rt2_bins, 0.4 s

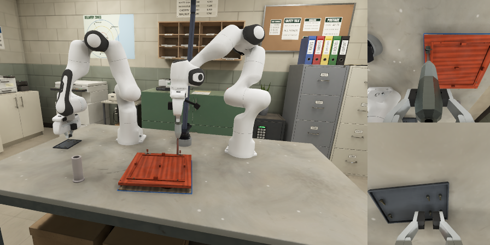R 180 -714 46, 0 0 -100, -100 0 0, 12. L 269 22 240, 0 0 -100, 98 18 0, 34. Camera 1290 263 494, -95 -20 -25, -21 98 3

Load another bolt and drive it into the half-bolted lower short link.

0 128 128 128 128 128 128 216 128 128 123 128 128 128 255
